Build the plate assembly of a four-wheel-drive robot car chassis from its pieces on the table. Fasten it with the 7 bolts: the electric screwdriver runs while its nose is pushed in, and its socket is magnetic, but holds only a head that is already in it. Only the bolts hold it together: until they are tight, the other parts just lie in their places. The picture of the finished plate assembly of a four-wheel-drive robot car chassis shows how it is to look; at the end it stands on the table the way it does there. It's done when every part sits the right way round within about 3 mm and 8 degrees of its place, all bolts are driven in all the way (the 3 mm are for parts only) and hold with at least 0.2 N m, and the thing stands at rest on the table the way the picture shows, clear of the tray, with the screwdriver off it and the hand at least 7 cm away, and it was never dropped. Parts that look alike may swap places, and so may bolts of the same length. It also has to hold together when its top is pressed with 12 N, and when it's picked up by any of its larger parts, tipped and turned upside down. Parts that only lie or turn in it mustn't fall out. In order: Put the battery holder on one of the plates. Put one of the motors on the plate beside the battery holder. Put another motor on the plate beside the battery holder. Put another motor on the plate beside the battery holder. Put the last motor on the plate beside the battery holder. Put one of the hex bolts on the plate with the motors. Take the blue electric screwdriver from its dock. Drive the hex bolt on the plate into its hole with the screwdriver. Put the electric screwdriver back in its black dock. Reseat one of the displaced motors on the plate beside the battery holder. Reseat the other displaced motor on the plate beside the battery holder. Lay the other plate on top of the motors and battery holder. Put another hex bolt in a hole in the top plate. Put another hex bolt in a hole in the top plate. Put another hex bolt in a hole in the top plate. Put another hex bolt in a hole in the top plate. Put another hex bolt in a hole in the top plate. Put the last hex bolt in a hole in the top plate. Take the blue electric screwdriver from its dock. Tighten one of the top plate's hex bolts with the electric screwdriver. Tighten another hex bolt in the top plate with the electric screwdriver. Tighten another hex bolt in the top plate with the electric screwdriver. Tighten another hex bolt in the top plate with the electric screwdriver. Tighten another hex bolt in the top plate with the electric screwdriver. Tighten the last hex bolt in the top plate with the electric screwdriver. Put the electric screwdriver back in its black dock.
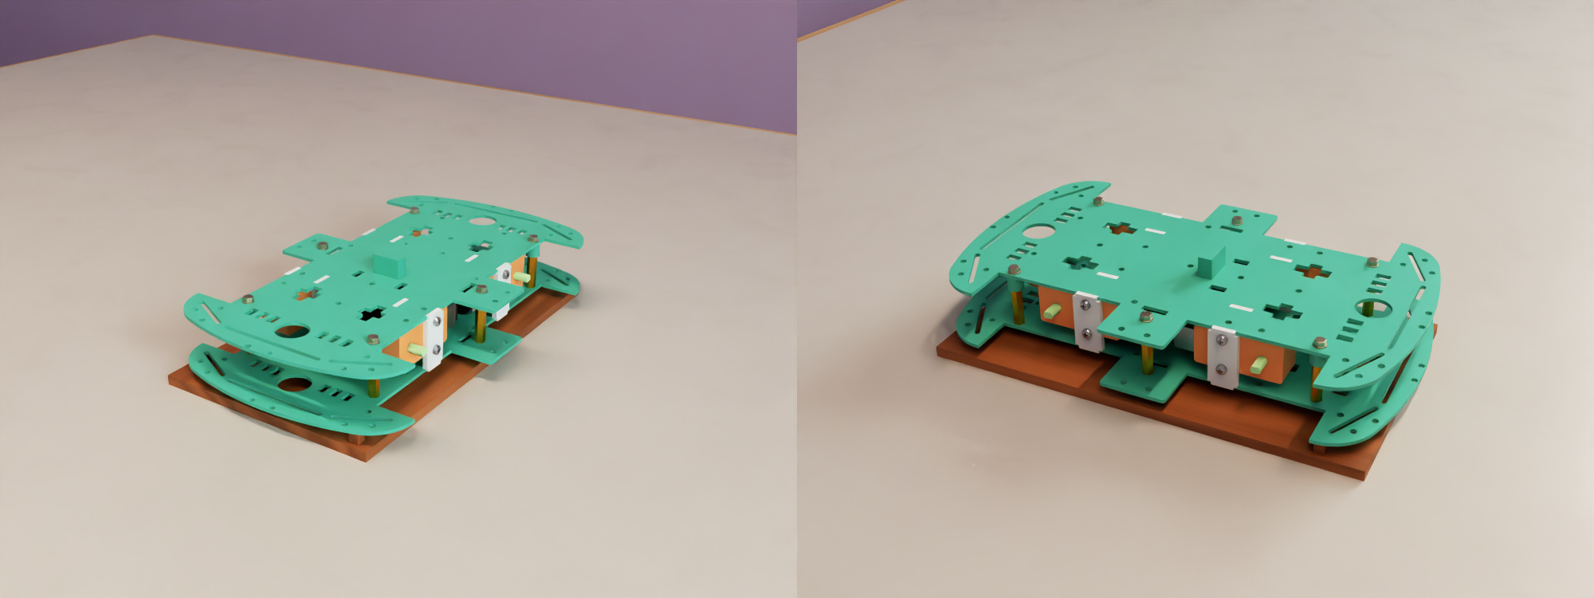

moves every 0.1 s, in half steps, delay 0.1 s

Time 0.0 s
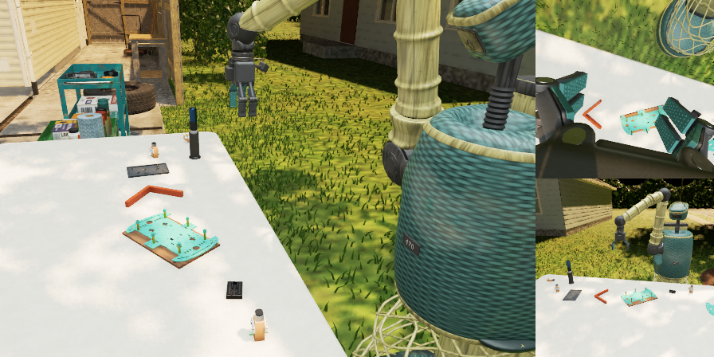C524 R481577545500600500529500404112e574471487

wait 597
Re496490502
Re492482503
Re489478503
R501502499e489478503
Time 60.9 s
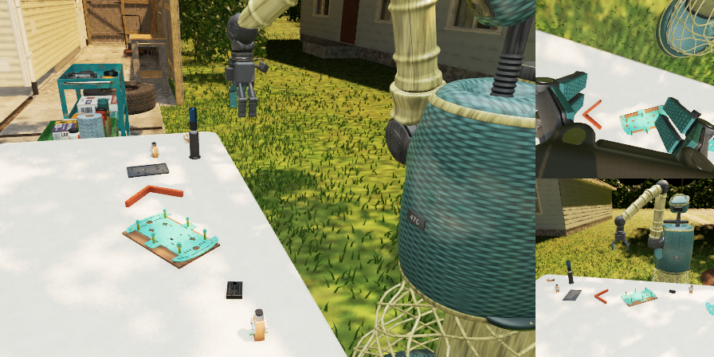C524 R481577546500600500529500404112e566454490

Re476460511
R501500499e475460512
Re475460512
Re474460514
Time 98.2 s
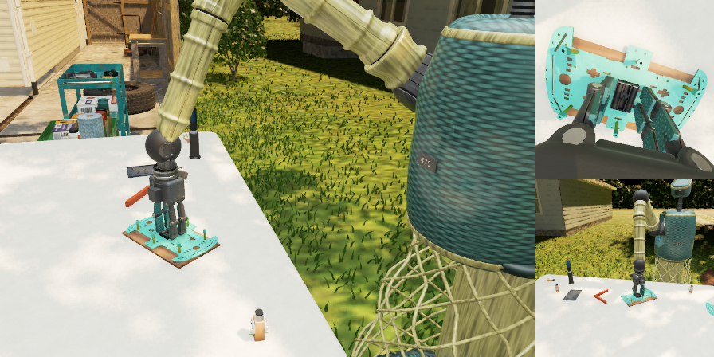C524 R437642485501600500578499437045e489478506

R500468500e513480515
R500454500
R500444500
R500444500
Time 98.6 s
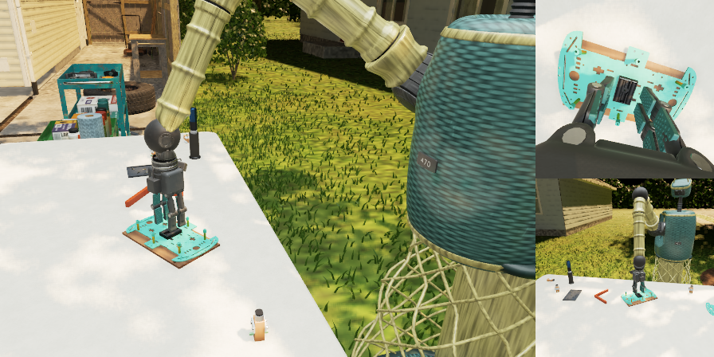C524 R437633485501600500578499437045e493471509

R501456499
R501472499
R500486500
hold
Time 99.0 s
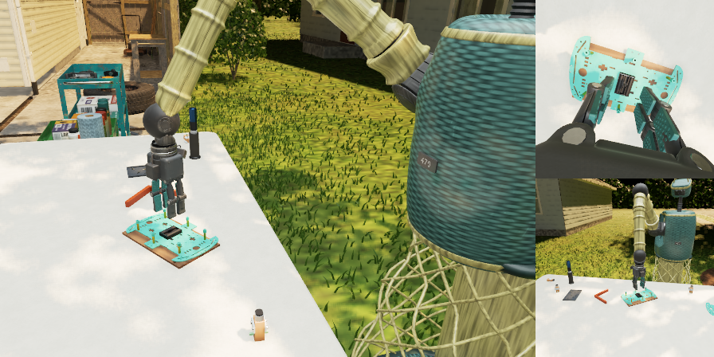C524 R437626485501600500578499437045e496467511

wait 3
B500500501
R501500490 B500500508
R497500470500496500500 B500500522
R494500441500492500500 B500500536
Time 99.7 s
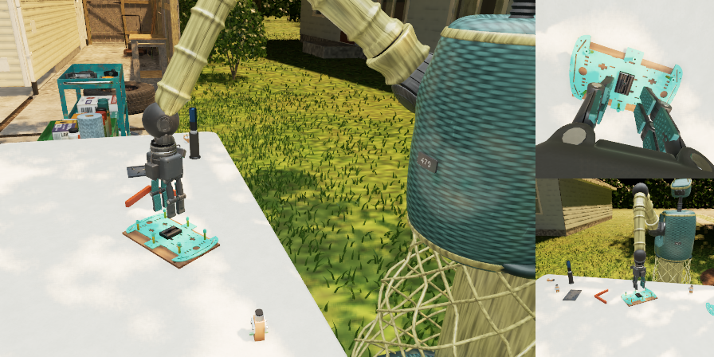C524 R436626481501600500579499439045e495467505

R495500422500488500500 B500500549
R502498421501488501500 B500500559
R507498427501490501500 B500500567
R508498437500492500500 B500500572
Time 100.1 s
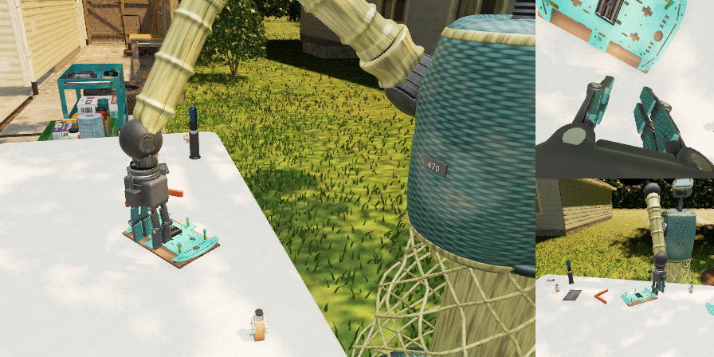C524 R436626442501600500590499456045e491468482

R509500454500494500500 B500500575
R507500474500496500500 B500500573
R503498494 B500500568
R496498513 B500500561
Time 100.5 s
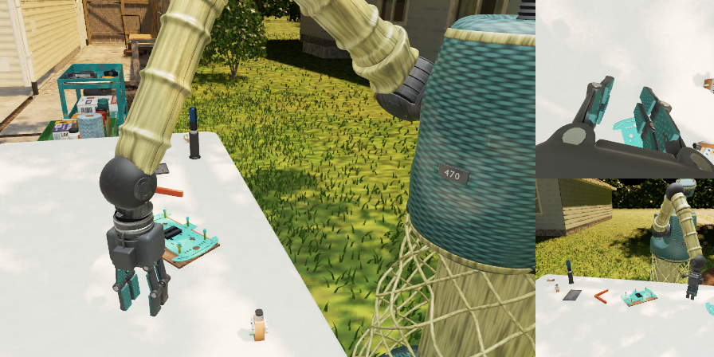C524 R450626386501600501599499483045e492470437

R489498530499504501500 B500500552
R479500546500508500500 B500500539
R472498558499510499500 B500500525
R464500572499512499500 B500500511
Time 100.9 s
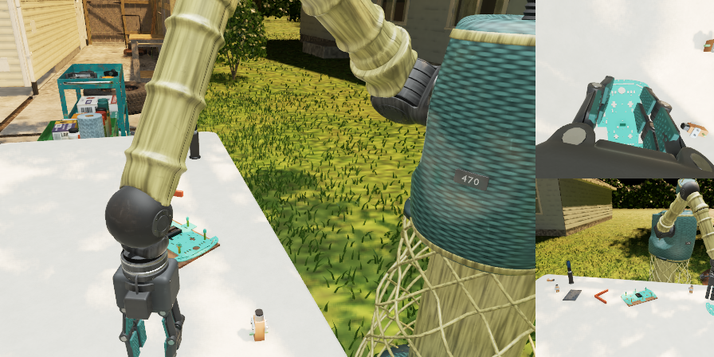C524 R459626368501600501600500494045e494468426

R461500575500512500500
R470500562500510500500
R485498538500506500500
R492498520
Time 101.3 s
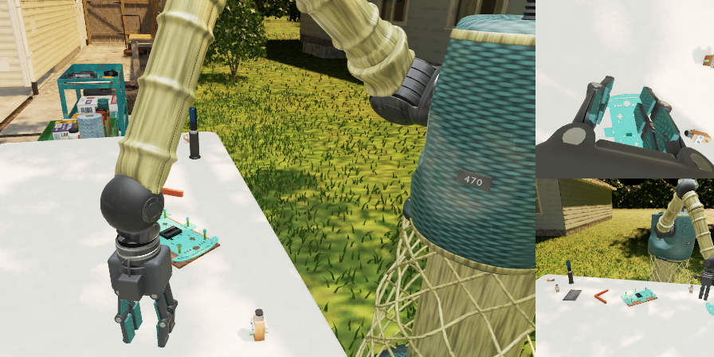C524 R453626380501600500599499487045e490467433

hold
R500500500
hold
hold
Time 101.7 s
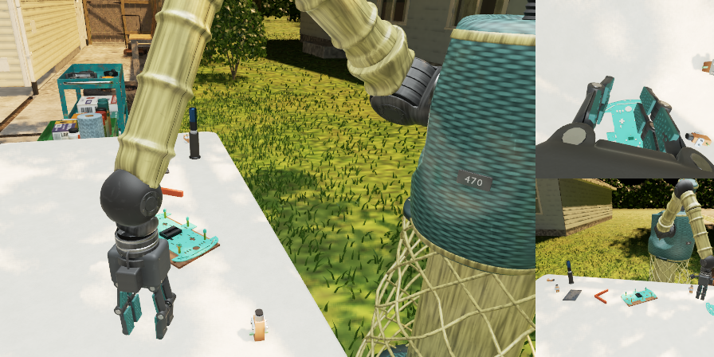C524 R452626382501600501599499486045e490467434

hold
hold
hold
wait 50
R500496500
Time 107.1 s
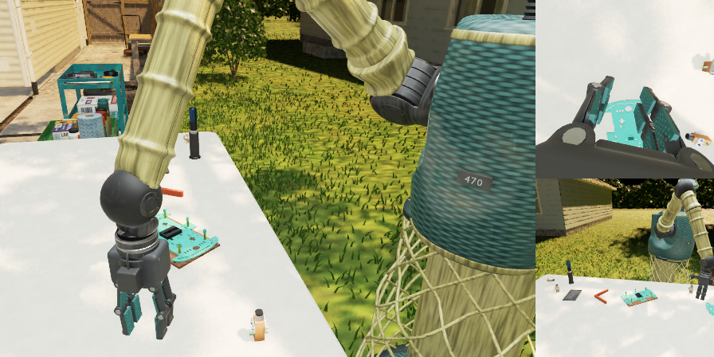C524 R452626382501600501599499486045e490467434

R500490500
R500480503
R500468503
R501458501
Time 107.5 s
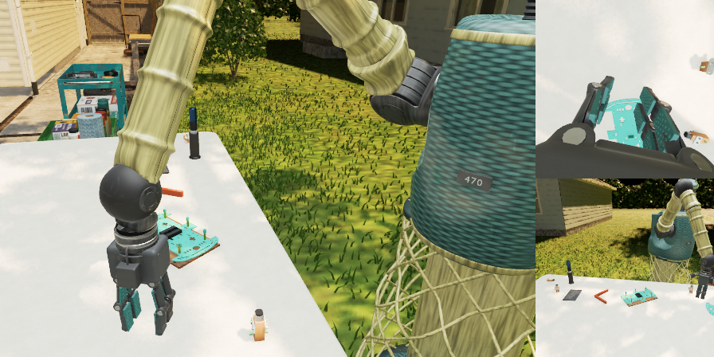C524 R452622382501600501599499486045e491464436

R501454499
R500460497
R501472499
R501484499
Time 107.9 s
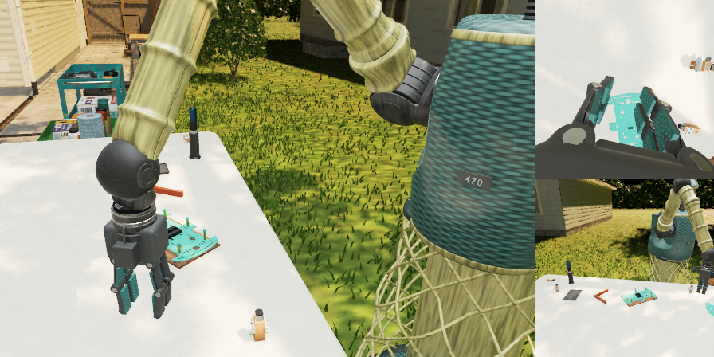C524 R452614382501600500599499486045e493460439

hold
hold
hold
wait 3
R507500501503498500500
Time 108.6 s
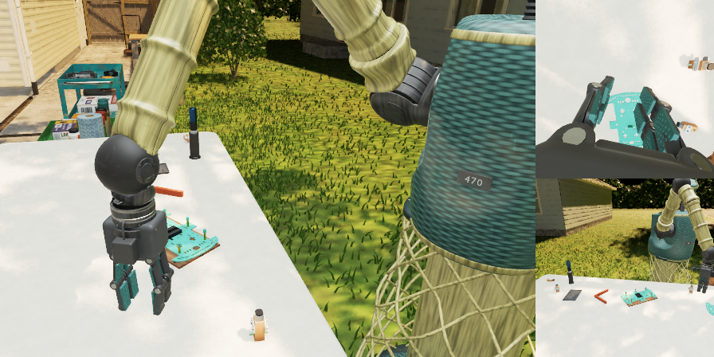C524 R452613382501600501599499486045e494459439

R518504501508498497500
R533508500517496494500e507508471
R544512502525492493500e509512460
R555514505531490493500
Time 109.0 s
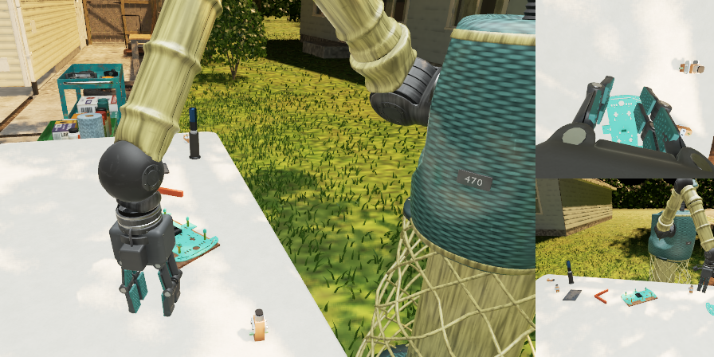C524 R458614382504599512599497490045e496460434

R564514507536490493500e524522435
R571510508542488492500e524528432
R574508511549486493500e529532424
R576504512552486496500e533536416
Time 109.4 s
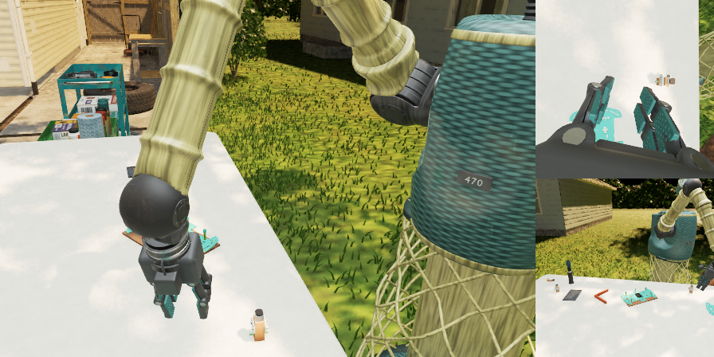C524 R472617384507591542600494497045e502465419

R575498509555486499500e537540415
R573490507554484503500e540542417
R567486504553484505500e542544422
R562484500550484508500e542546427
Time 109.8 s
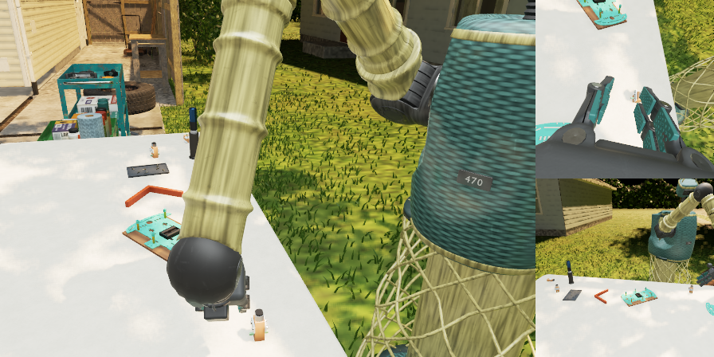C524 R488615386499568573600495506045e510473402

R556482495546486509500e540544436
R551482492540486509500e536542443
R543484491534486510500e530536452
R534486493527490509500e525530463
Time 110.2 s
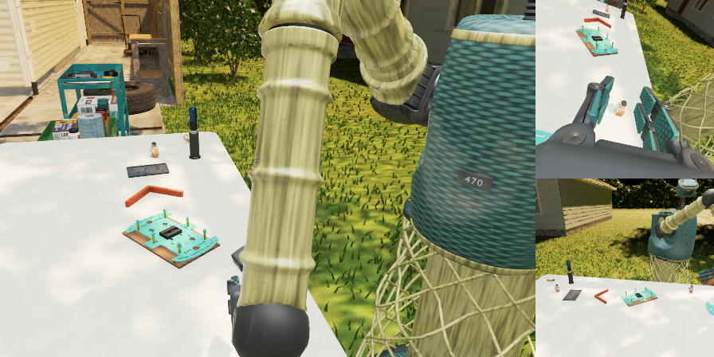C524 R498611384486544589599498516045e518481390

R525490493519492506500e519522474
R515494495510496504500
R507496498506498503500
R500500500503500500500
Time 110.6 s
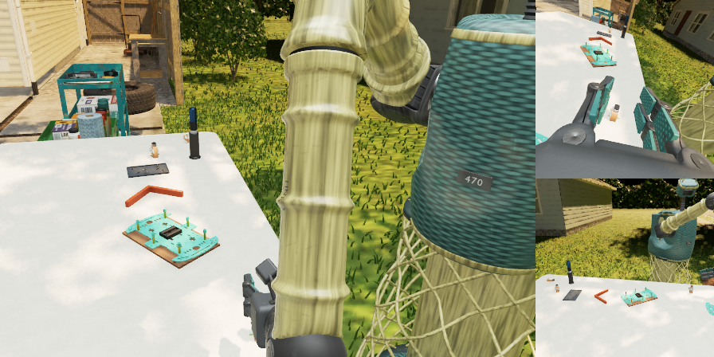C524 R502610383482535592598500520045e521484387

R500500500
hold
hold
hold
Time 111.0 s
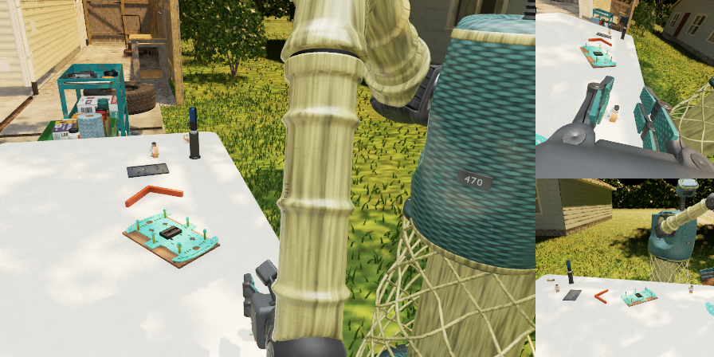C524 R502610383482534592598500520045e521484386

R501508499
R501518499
R503536500
R503552500e489542482
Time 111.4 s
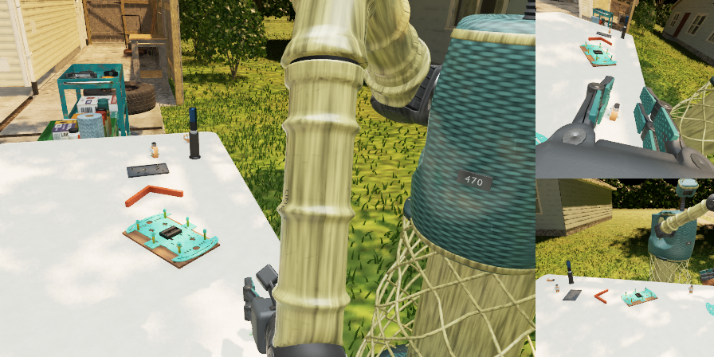C524 R502614383482534592598500520045e521487385

R501568499
R499578501
R499572501
R499560501e488550486
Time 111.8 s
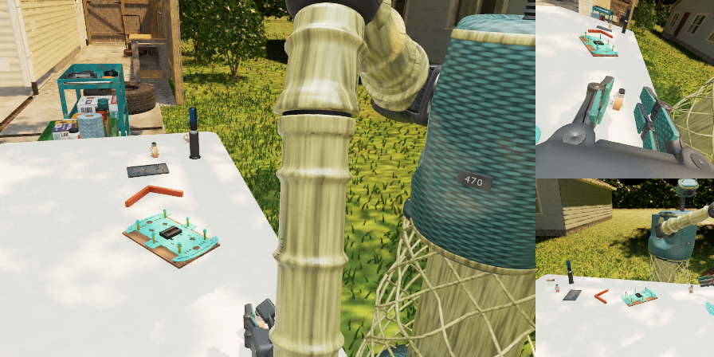C524 R502629383482534592598500519045e518500379

R499542501
R499524501
R500508500
R500502500
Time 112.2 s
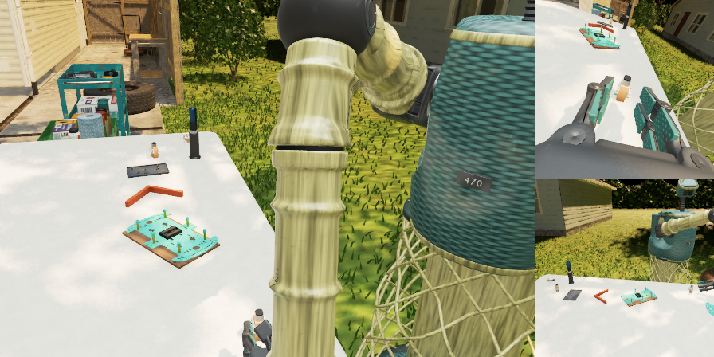C524 R502636383482534592598500520045e517506378

hold
hold
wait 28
R501500501
R500502506
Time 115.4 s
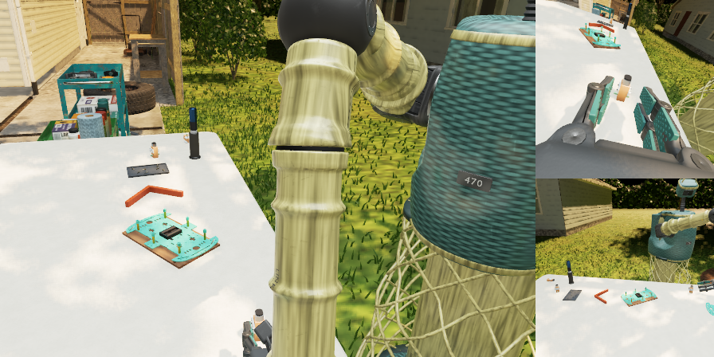C524 R502636383482534592598500520045e517506378

R498508511
R495514523
R496520531501498501500
R494522533
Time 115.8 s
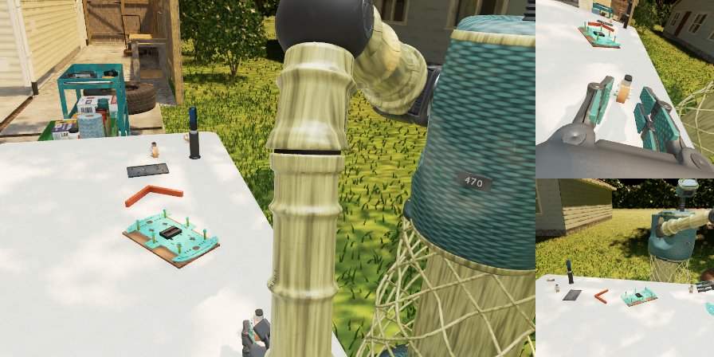C524 R501639388481534592598500520045e516507378

R496522529
R495516523
R496510516
R498504509501500501500
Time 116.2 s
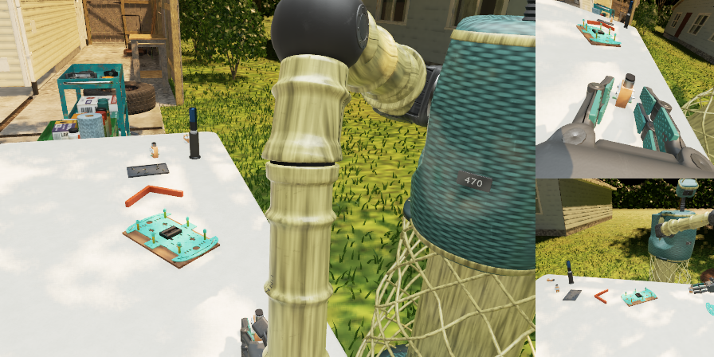C524 R500642393481533592598500521045e515509378

hold
hold
R500498500
hold
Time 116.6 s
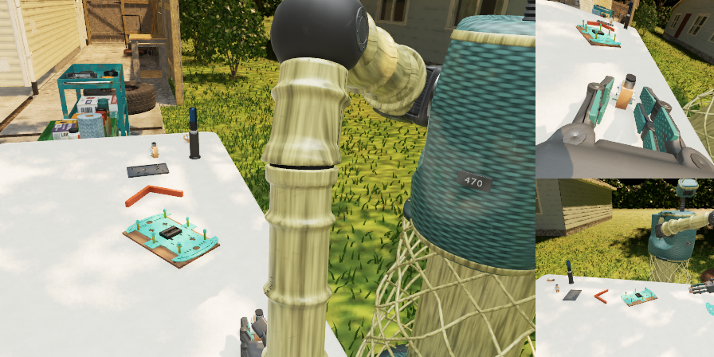C524 R500642393480533592598500521045e515509378

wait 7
R500500500500500500469
hold
hold
hold
hold
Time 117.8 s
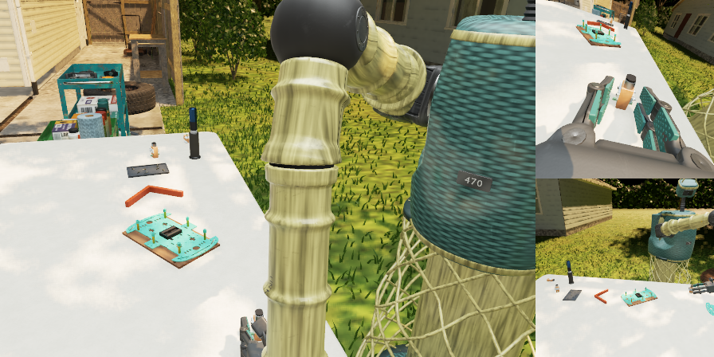C524 R500642393480533592598500521036e515509378

hold
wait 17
R500494500
R501488501e495488506
R499474501
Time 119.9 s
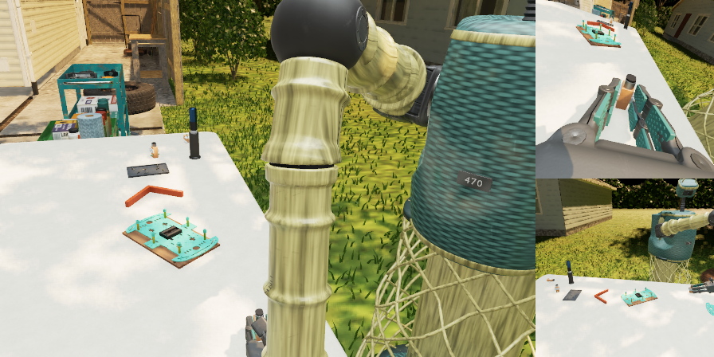C524 R500642393480533592598500521025e514508378

R495460506499500501500
R491448513496502507500
R485444522491506513500
R477452534487508520500e501434531
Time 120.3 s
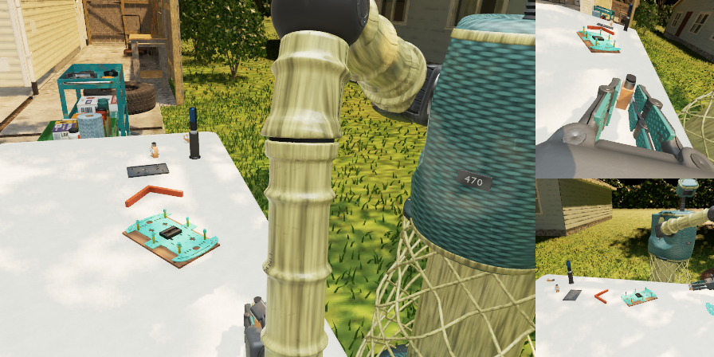C524 R498633395480534592598505520025e516497382

R472462542484510523500
R471470547481512526500
R471474549482512529500
R474478549482512529500
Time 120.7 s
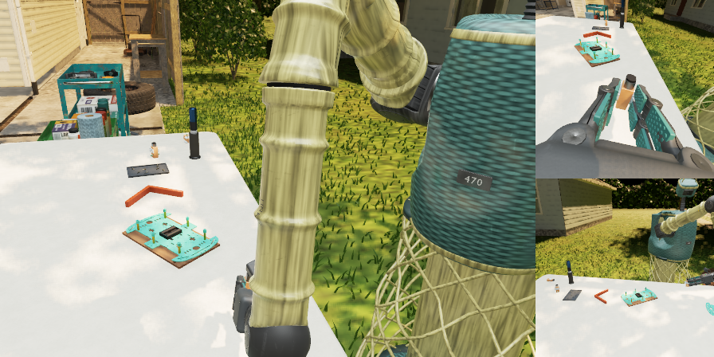C524 R492625405480542588596524510025e517485388

R474482549480512528500
R474484547479514526500
R474484544480514528500e508460527
R474484544480514528500
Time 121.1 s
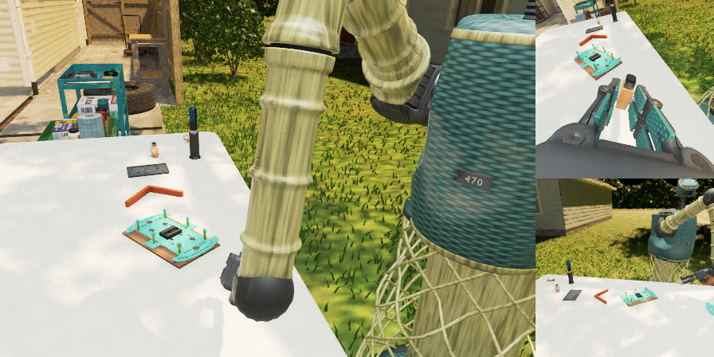C524 R487621415479551584589544495025e520475393

R474486547480516525500
R472488548480518525500
R470490548480518525500
R467492545480516525500
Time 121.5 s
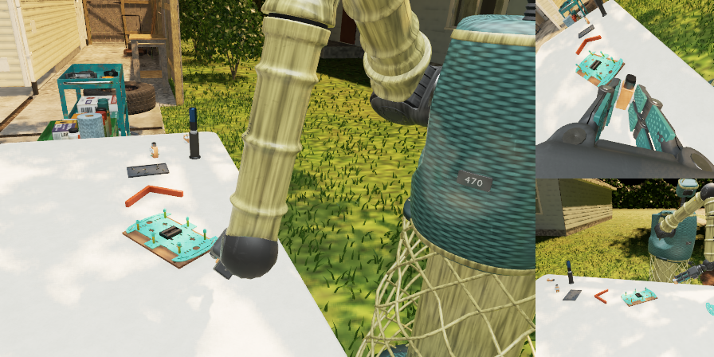C524 R481619425478559578578559477025e522469398

R468492544480518525500
R470492545480518525500e505480515
R470492545480520525500
R471494547480520522500
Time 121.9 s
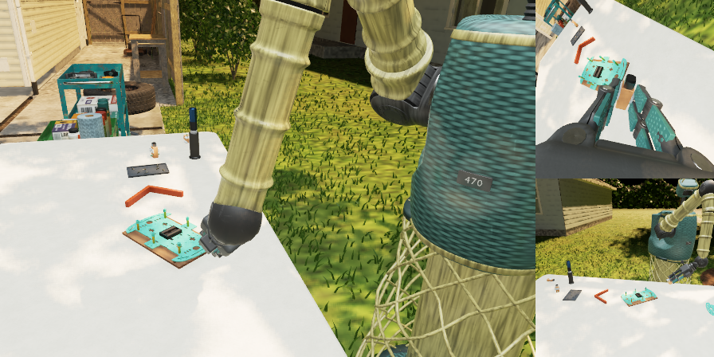C524 R474618434477565572563566460025e523465400

R470498548480520522500
R471498547480520522500
R471500547480522522500
R474500547478522521500e493496507
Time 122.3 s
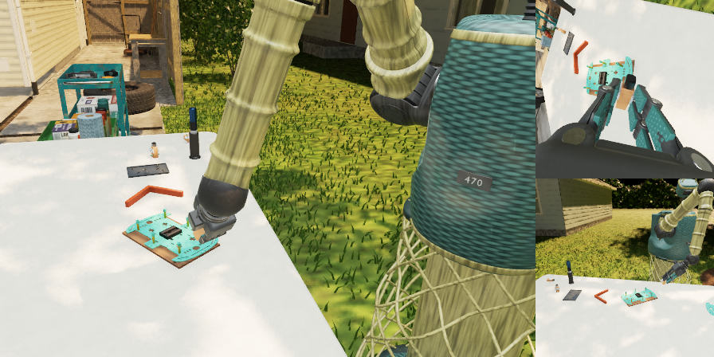C524 R467617446476573564542567439025e523463403

R474502547478522521500
R475502548480522519500
R474500547481522518500
R474498547481524518500
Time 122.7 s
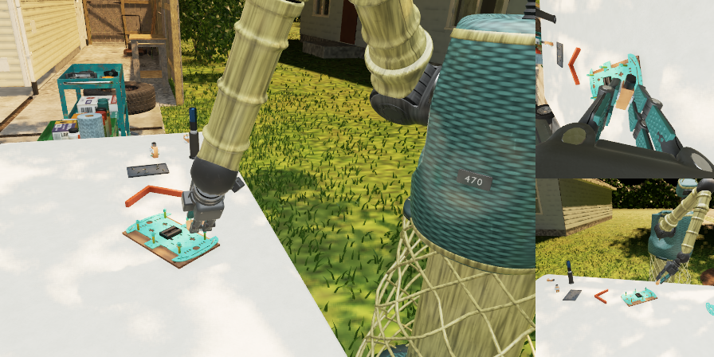C524 R461618456476579557521561424025e520463404

R472500548478526518500
R471502549478526518500
R471504549480524517500
R470504548480524517500
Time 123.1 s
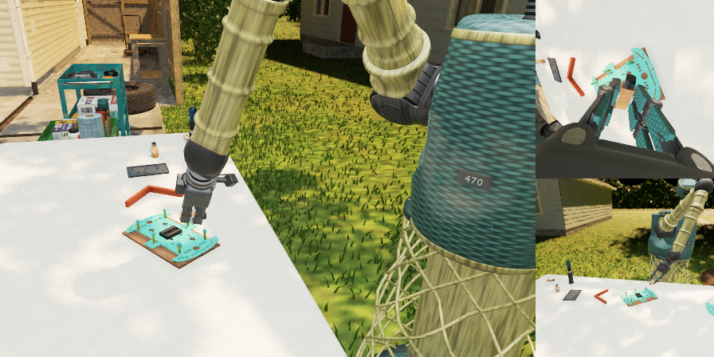C524 R455618466475584548497549413025e514463408

R470504548478526515500
R472504548479526514500
R474504549479526514500
R474504547479526514500
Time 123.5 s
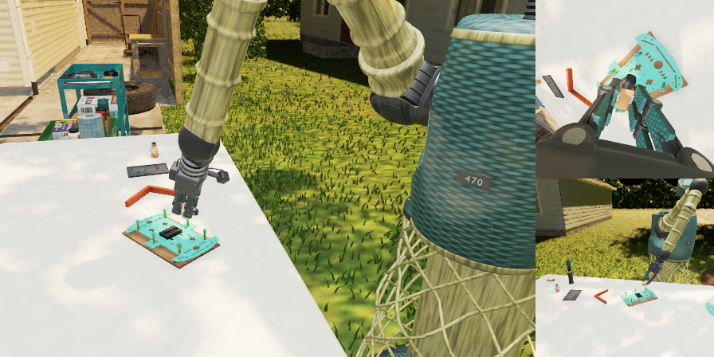C524 R449620477474588539476534409025e505462418

R472504545479528511500
R471508547479528511500
R471512547479528511500
R471512547479528511500
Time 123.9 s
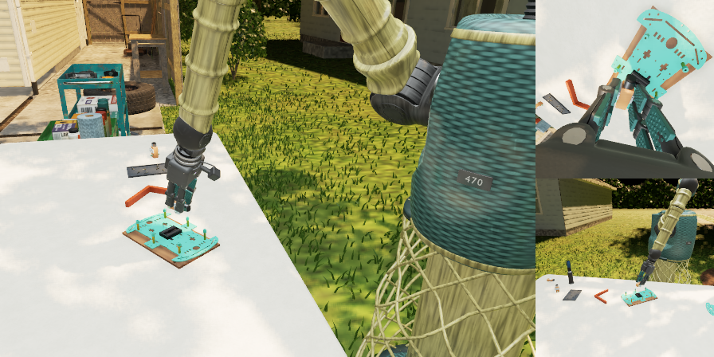C524 R442621487474592531455516412025e495460436

R475512545479526508500
R482518538483520506500
R487522526489514506500
R492522512494508503500
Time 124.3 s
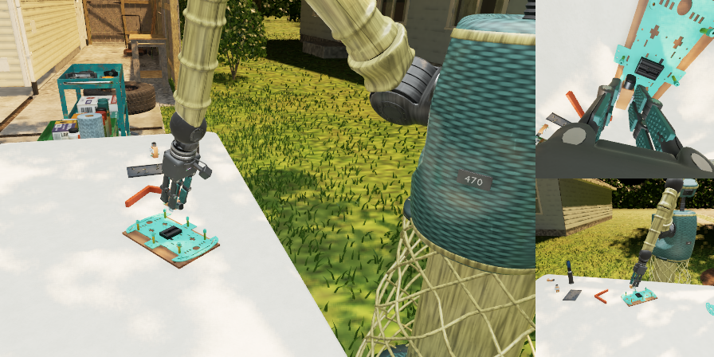C524 R438624495474594523441503420025e488459451

R497518503499504501500
hold
hold
R501498499
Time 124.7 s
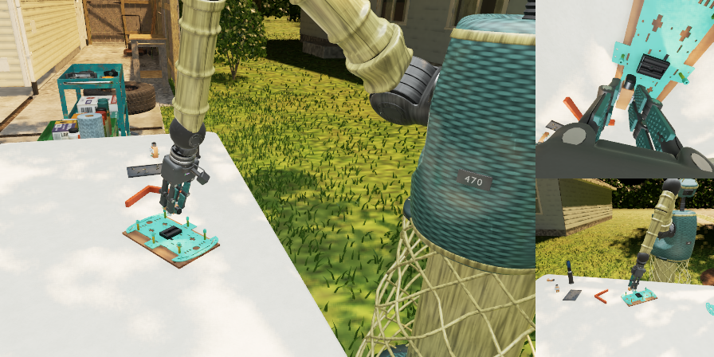C524 R436628497473594522437500422025e485463453

hold
hold
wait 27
R501504501499500499500
R501508501497500497500
